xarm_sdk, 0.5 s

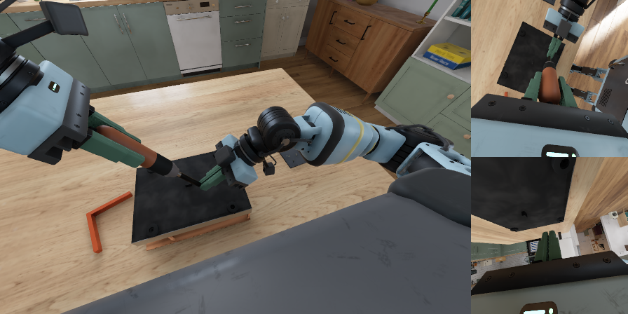R 389 -17 186, 0 78 -63, -100 1 0, 1. L 388 75 349, 0 -44 -90, -98 -16 8, 32. Base. Head -18 53. Camera 181 -23 551, 57 -19 -80, -32 -95 0
right.set_servo_cartesian([388.7, -17.1, 186.2, 179.7, 51.2, -90.5])
right.set_gripper_position(12)
left.set_servo_cartesian([388.1, 75.1, 349.5, 175.2, -25.8, -78.5])
left.set_gripper_position(246)
base.move(0.0, 0.0, 0.0)
head.move(-18.4, 53.0)

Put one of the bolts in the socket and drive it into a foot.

right.set_servo_cartesian([388.5, -15.8, 189.2, 179.8, 51.9, -90.4])
right.set_gripper_position(0)
left.set_servo_cartesian([387.1, 75.5, 351.1, 170.8, -24.8, -68.1])
left.set_gripper_position(0)
base.move(0.0, 0.1, 0.0)
head.move(-18.2, 53.0)
